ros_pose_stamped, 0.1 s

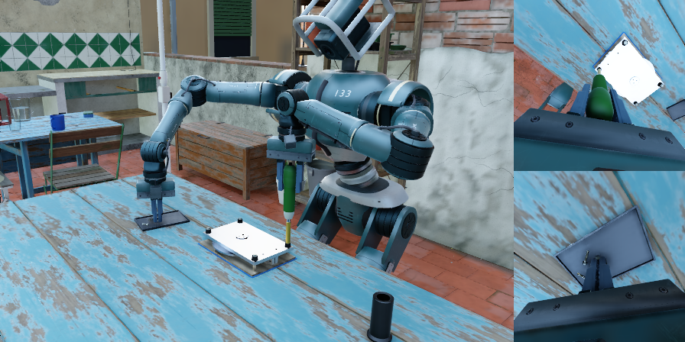R 503 -317 16, 0 0 -100, -88 47 0, 3. L 352 99 197, 2 1 -100, 49 -87 0, 34. Base. Camera 1112 856 567, -62 -72 -30, -76 65 1
right_pose: {position: {x: 0.5028, y: -0.3171, z: 0.0161}, orientation: {x: -0.516, y: 0.856, z: 0.001, w: 0.001}}
right_gripper: {position: 0.0028}
left_pose: {position: {x: 0.3523, y: 0.0991, z: 0.1967}, orientation: {x: -0.967, y: -0.255, z: -0.008, w: 0.002}}
left_gripper: {position: 0.0340}
base: {forward: 0.0000, left: 0.0000, turn_left: 0.000}

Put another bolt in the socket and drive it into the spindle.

right_pose: {position: {x: 0.5035, y: -0.3169, z: 0.0157}, orientation: {x: -0.516, y: 0.856, z: 0.001, w: 0.001}}
right_gripper: {position: 0.0000}
left_pose: {position: {x: 0.3524, y: 0.0996, z: 0.1919}, orientation: {x: -0.967, y: -0.256, z: -0.006, w: 0.001}}
left_gripper: {position: 0.0000}
